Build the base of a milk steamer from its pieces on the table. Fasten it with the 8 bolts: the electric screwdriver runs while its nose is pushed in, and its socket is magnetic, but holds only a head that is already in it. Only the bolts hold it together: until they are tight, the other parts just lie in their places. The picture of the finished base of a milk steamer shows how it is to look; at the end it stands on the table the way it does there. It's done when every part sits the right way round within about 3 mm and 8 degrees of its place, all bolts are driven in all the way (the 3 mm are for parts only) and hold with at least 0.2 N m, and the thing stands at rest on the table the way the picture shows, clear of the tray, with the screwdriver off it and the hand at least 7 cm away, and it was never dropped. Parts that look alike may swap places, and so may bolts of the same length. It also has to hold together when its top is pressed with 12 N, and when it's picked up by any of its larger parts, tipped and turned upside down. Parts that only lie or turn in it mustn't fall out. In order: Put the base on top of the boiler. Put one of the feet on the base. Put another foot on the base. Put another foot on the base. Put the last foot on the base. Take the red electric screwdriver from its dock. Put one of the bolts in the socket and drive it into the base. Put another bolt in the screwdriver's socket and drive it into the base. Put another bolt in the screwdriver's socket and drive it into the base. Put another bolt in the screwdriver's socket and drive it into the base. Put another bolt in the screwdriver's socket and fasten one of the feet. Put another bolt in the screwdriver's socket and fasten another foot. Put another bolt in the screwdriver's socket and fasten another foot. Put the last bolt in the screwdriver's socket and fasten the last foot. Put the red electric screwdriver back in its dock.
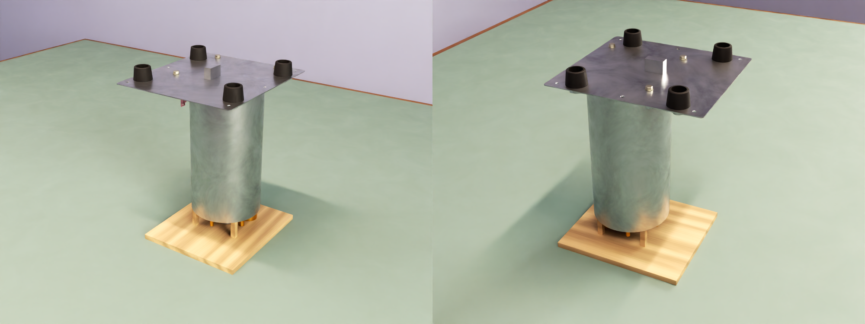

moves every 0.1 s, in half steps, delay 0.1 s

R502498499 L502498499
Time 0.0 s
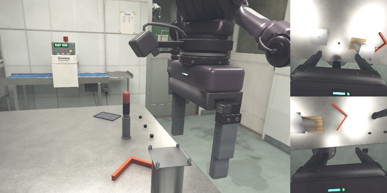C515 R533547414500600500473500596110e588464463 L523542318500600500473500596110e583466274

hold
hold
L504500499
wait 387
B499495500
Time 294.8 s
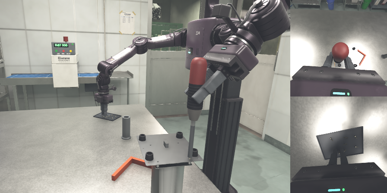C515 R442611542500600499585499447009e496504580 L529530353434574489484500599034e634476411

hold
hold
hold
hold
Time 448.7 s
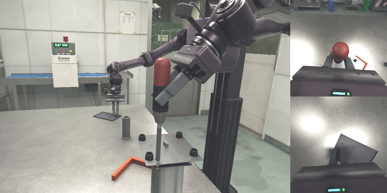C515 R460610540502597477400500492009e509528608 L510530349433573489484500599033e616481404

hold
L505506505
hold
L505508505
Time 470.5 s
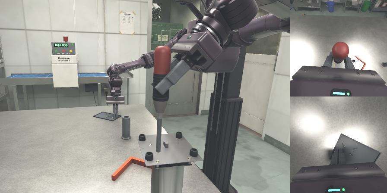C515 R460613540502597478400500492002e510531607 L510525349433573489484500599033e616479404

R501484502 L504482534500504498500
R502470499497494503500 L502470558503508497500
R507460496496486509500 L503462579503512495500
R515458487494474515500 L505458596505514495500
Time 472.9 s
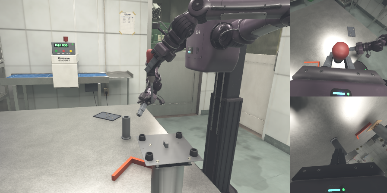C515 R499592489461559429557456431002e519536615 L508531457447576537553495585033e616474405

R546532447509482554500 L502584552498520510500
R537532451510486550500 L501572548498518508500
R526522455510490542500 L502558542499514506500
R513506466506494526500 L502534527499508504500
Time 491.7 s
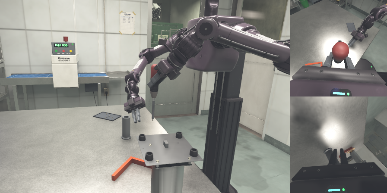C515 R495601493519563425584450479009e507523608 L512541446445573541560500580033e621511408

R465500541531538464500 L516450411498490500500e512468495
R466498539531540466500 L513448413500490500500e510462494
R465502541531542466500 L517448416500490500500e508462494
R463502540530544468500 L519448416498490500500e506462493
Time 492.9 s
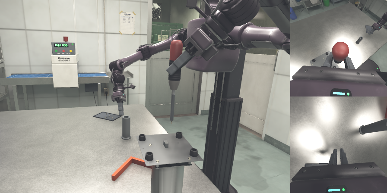C515 R471602518515591461477465409009e502516603 L523521385437573528540499592033e624495405

R468500539525554483500 L511516453498494500500
R466498539522554485500 L508518475
R468498539522554487500 L504516493
R471504536521550489500 L504510501
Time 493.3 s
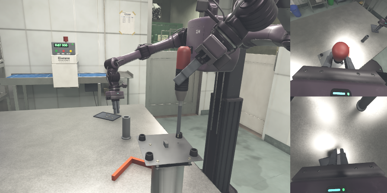C515 R463602526513595472439486422009e501515599 L525525373437573525536499593033e622493405

R478514530516542492500 L503504505
R486524521512528495500
R493532511507514498500
R499528506 L503496503
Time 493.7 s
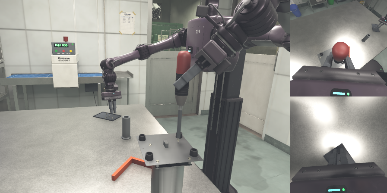C515 R458605532513597480417500444009e500516594 L525527373437573525536499593033e623493405

R501516502
R503506503
hold
hold
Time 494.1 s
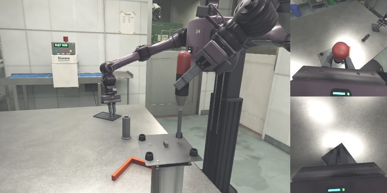C515 R458610533512597481416500446009e501517592 L525527373437573525536499593033e623494405

L501496502
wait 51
L501496502
hold
L502498500
L502500500
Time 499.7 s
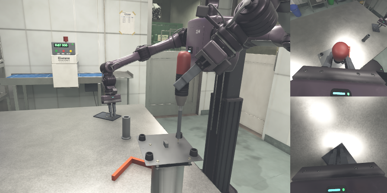C515 R458610533512597481416500446009e501517592 L525528373437573525536499593033e623493405

L501500502
L501500504
L503500505
L503500503
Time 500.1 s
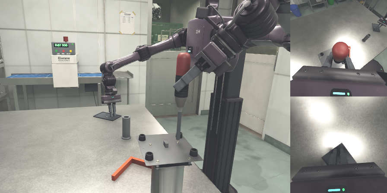C515 R458610533512597481416500446009e501517592 L525528373436573525536500593033e622493405

L503502503
L503504503
L501496502500500500500
hold
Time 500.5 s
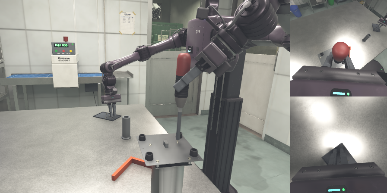C515 R458610533512597481416500446009e501517592 L525528373436573525536500593033e623493405

hold
hold
hold
hold
hold
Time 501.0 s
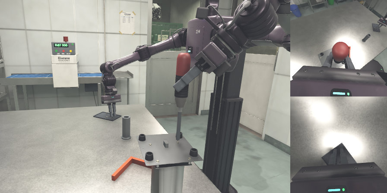C515 R458610533512597481416500446009e501517592 L525528373436573525536500593033e622493405

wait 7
L503494503
L505494505
hold
L505496505
L505498505
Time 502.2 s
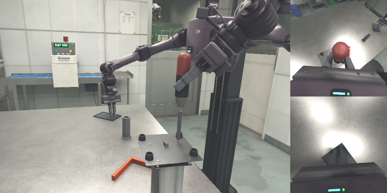C515 R458610533512597481416500446009e501517592 L525528373436573525536500593033e623494405

L503500503
L501500502
L501500502
L501500502
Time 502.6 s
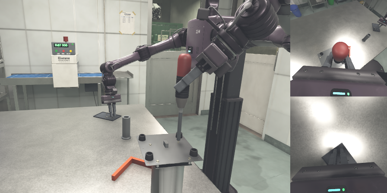C515 R458610533512597481416500446009e501517592 L525529373436573525536500593033e623494405

L501500502
L503500503
L503500503
hold
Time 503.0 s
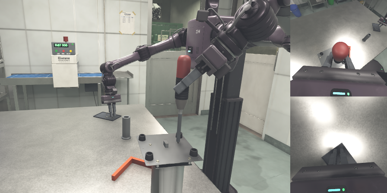C515 R458610533512597481416500446009e501517592 L525530373436573525536500593033e623494405

hold
hold
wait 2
Le484518496
Re500500492
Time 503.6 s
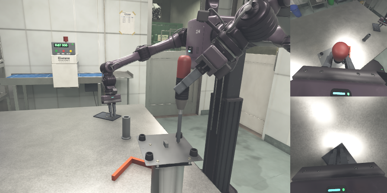C515 R458610533512597481416500446009e501517592 L525530373436573525536500593033e623494405

Le492502498
Re501492488
Le494502499
Re500496492
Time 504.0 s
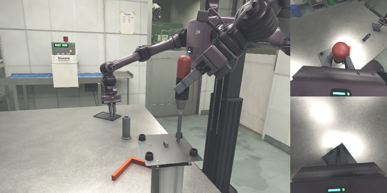C515 R458610533512597481416500446009e501518592 L525530373436573525536500593033e622496405

hold
L501502504
L501504504
L501506502
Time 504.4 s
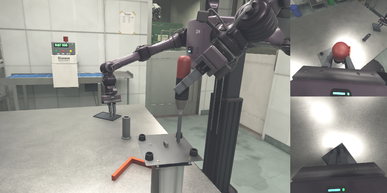C515 R458610533512597481416500446009e501517592 L525530373436573524536500593033e622496405

L501506502
L501506502
hold
hold
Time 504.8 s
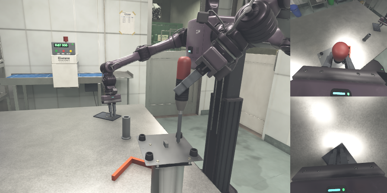C515 R458610533512597481416500446009e501518592 L525531373436573525536500593033e622496405

hold
hold
hold
L501506504
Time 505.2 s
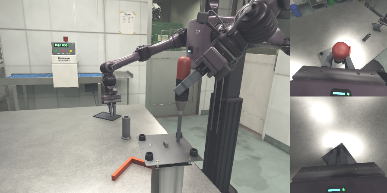C515 R458610533512597481416500446009e501518592 L525531373436573525536500593033e622496405

hold
hold
hold
hold
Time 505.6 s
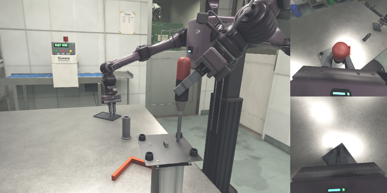C515 R458610533512597481416500446009e501518592 L525531373436573524536500593033e622496405

hold
L501504502
hold
hold
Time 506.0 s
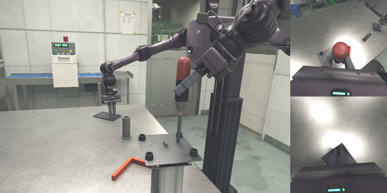C515 R458610533512597481416500446009e501518592 L525531373436573525536500593033e622496405

L503506503
hold
hold
L501504504
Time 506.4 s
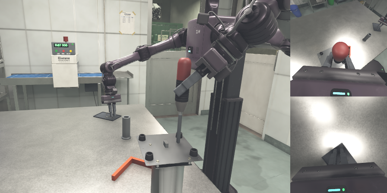C515 R458610533512597481416500446009e501518592 L525531373436573525536500593033e622497405

hold
hold
hold
hold
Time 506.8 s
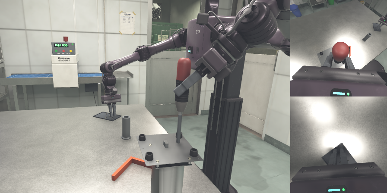C515 R458610533512597481416500446009e501518592 L525531373436573524536500593033e622497405

L501506502
hold
hold
hold
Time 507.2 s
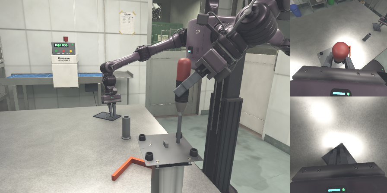C515 R458610533512597481416500446009e501518592 L525531373436573525536500593033e622497405

hold
hold
hold
hold
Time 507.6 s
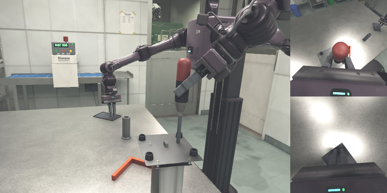C515 R458610533512597481416500446009e501518592 L525532373436573525536500593033e622497405

hold
hold
hold
hold
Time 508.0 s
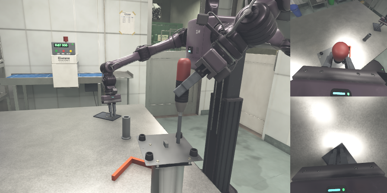C515 R458610533512597481416500446009e501518592 L525531373436573524536500593033e622497405

hold
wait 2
Le490514500
hold
hold
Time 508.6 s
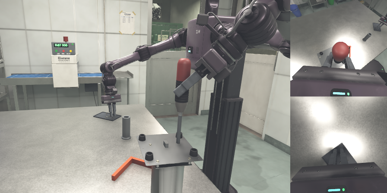C515 R458610533512597481416500446009e501518592 L525531373436573524536500593033e622498405

hold
hold
hold
hold
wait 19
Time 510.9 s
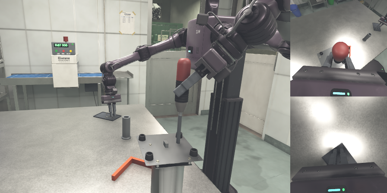C515 R458610533512597481416500446009e501518592 L525532373436573525536500593033e621499405

hold
hold
hold
hold
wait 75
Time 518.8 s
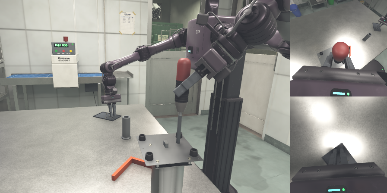C515 R458610533512597481416500446009e501518592 L525531373436573525536500593033e621499405

hold
hold
hold
hold
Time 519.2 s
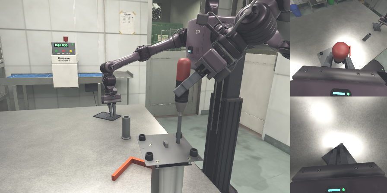C515 R458610533512597481416500446009e501518592 L525531373436573525536500593033e621499405

hold
hold
hold
hold
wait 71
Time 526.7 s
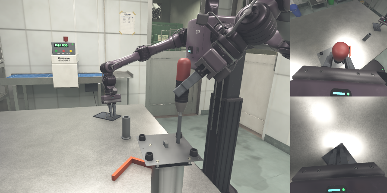C515 R458610533512597481416500446009e501518592 L525531373436573525536500593033e621499405

hold
hold
hold
hold
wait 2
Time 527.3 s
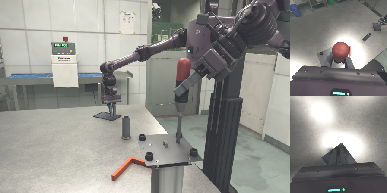C515 R458610533512597481416500446009e501518592 L525531373436573525536500593033e621499405

hold
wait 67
R501500502
R501504502 L503502503
R502508500 L503498503
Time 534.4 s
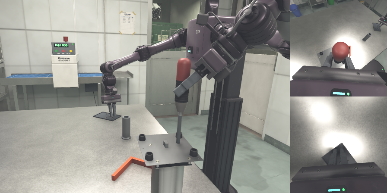C515 R458610533512597481416500446009e501518592 L525531373436573525536500593033e621499405

R502510500 L501496502
R504510501 L501494502
R503508503 L503492505
R501506502 L503488505
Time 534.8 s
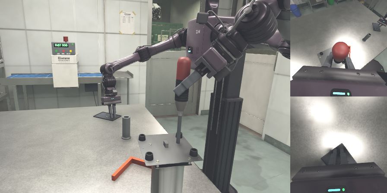C515 R458612533512597481416500446009e501518591 L525531373436573525536499593033e621498405

R503504503 L503484505
L503480505
R503500505 L503482505
L503484503
